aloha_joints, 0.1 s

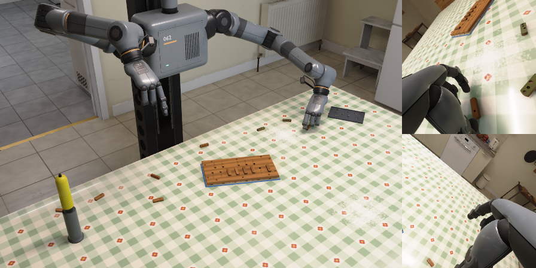R joints 46 122 -31 128 101 -56 37, 504 -360 346, 0 0 -100, 100 0 0, 71, tips 17 -13 122, 29 105 124, 6 44 75, -13 40 67. L joints 13 66 -18 97 94 -63 -50, 534 358 14, 0 0 -100, -50 87 0, 29, tips 17 -15 108, 27 -78 109, 6 -44 75, -13 -40 66. Torso joints 589. Base. Camera 1477 -869 950, -68 48 -55, 59 81 -2
[0.225, 1.144, -0.307, 1.688, 1.636, -1.099, -0.872, 0.31, 0.017, -0.015, 0.108, 0.027, -0.078, 0.109, 0.006, -0.044, 0.075, -0.013, -0.040, 0.066, 0.803, 2.126, -0.549, 2.230, 1.765, -0.975, 0.647, 0.74, 0.017, -0.013, 0.122, 0.029, 0.105, 0.124, 0.006, 0.044, 0.075, -0.013, 0.040, 0.067, 0.589, 0.000, 0.000, 0.000]

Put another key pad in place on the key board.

[0.230, 1.134, -0.315, 1.674, 1.635, -1.101, -0.893, 0.31, 0.017, -0.015, 0.108, 0.027, -0.078, 0.109, 0.006, -0.044, 0.075, -0.013, -0.040, 0.066, 0.803, 2.126, -0.549, 2.231, 1.766, -0.975, 0.647, 0.74, 0.017, -0.013, 0.122, 0.029, 0.105, 0.123, 0.006, 0.043, 0.075, -0.013, 0.040, 0.067, 0.589, 0.000, 0.000, 0.000]
